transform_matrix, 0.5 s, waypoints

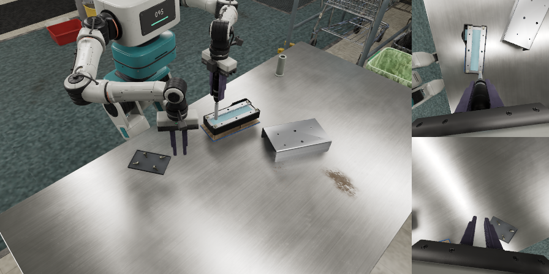R 520 -339 914, 0 0 -100, -74 -67 0, 22. L 496 -83 993, 0 0 -100, 98 -18 0, 31. Base. Camera 1042 -913 1745, -41 58 -70, 81 59 1
right matrix: 0.671 -0.741 0.003 0.520 -0.741 -0.671 0.000 -0.339 0.003 -0.002 -1.000 0.914; gripper: 0.022
left matrix: 0.176 0.984 -0.004 0.496 0.984 -0.176 -0.001 -0.083 -0.002 -0.004 -1.000 0.993; gripper: 0.031
base: 0.000 0.000 0.000

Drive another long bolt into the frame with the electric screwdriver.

right matrix: 0.673 -0.740 -0.001 0.519 -0.740 -0.673 0.003 -0.338 -0.003 -0.001 -1.000 0.914
left matrix: 0.176 0.984 0.006 0.495 0.984 -0.176 -0.001 -0.082 0.000 0.006 -1.000 0.971; gripper: 0.014
